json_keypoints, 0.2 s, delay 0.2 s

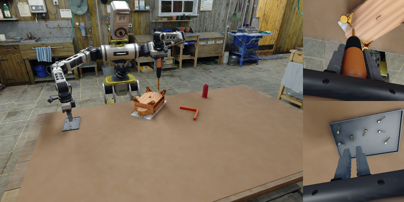R 534 -389 816, 1 2 -100, -100 -3 -1, 11. L 384 222 1042, 1 0 -100, 0 -100 0, 33. Base. Camera 1610 -195 1407, -86 25 -44, 29 96 0
{"right": {"points": [533.1, -391.9, 936.1, 549.6, -388.6, 816.3, 518.5, -389.5, 816.0]}, "left": {"points": [383.3, 221.9, 1161.8, 384.1, 195.5, 1041.7, 384.2, 248.8, 1041.8]}, "base": [0.0, 0.0, 0.000]}

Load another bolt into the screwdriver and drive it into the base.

{"right": {"points": [535.7, -392.9, 935.3, 551.3, -393.3, 815.4, 520.2, -392.9, 815.3]}, "left": {"points": [383.7, 221.8, 1162.9, 384.1, 211.8, 1042.9, 384.1, 232.3, 1043.0]}, "base": [0.1, 0.0, 0.000]}
